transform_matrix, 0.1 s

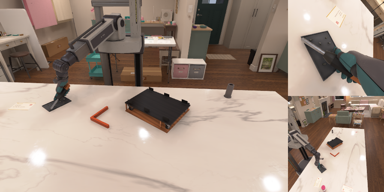R 546 -227 12, 0 41 -91, -20 -89 -40, 0, tips 62 98 78, 21 43 86, 5 35 81, -11 33 77, -28 41 74. Base. Camera 1412 359 573, -85 -7 -52, -8 100 -1
matrix: 0.981 -0.195 -0.001 0.546 -0.178 -0.894 0.412 -0.227 -0.081 -0.404 -0.911 0.012; gripper: 0.000; thumb: 0.062 0.098 0.078; index: 0.021 0.043 0.086; middle: 0.005 0.035 0.081; ring: -0.011 0.033 0.077; little: -0.028 0.041 0.074
base: 0.000 0.000 0.000

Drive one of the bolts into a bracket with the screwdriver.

matrix: 0.981 -0.193 -0.002 0.540 -0.175 -0.895 0.411 -0.229 -0.081 -0.403 -0.912 0.018; thumb: 0.064 0.095 0.080; index: 0.021 0.042 0.082; middle: 0.005 0.035 0.076; ring: -0.011 0.032 0.071; little: -0.028 0.041 0.073
